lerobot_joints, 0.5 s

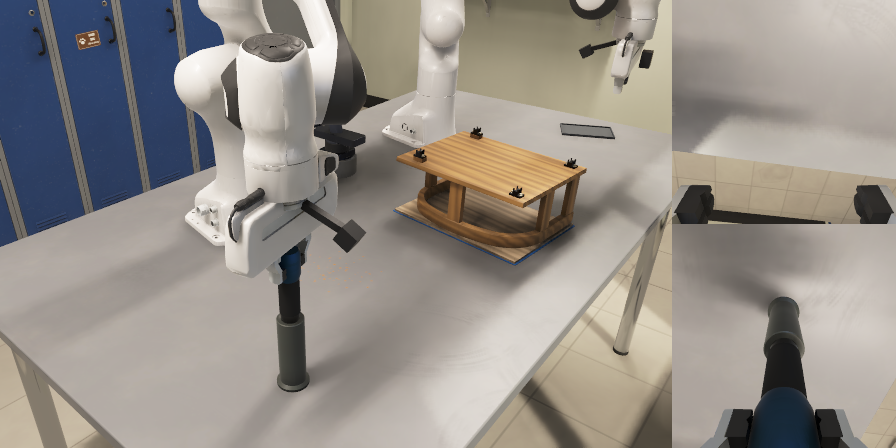R joints 4 -1 -38 141 1 38 -46, 456 -630 200, 3 0 -100, 19 -98 1, 34. L joints -35 -5 25 141 3 44 -2, 523 441 230, 0 0 -100, -17 99 0, 80. Camera 939 -1093 620, -58 67 -47, 76 65 0
{"right_j1.pos": 3.7, "right_j2.pos": -0.8, "right_j3.pos": -38.1, "right_j4.pos": 141.4, "right_j5.pos": 0.7, "right_j6.pos": 38.1, "right_j7.pos": -45.6, "right_grip.pos": 43, "left_j1.pos": -35.4, "left_j2.pos": -5.3, "left_j3.pos": 25.5, "left_j4.pos": 140.7, "left_j5.pos": 3.2, "left_j6.pos": 44.2, "left_j7.pos": -2.3, "left_grip.pos": 100}

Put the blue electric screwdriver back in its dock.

{"right_j1.pos": 3.7, "right_j2.pos": -0.7, "right_j3.pos": -38.1, "right_j4.pos": 141.3, "right_j5.pos": 0.9, "right_j6.pos": 38.0, "right_j7.pos": -45.6, "right_grip.pos": 70, "left_j1.pos": -35.4, "left_j2.pos": -5.2, "left_j3.pos": 25.5, "left_j4.pos": 140.7, "left_j5.pos": 3.1, "left_j6.pos": 44.2, "left_j7.pos": -2.3, "left_grip.pos": 100}
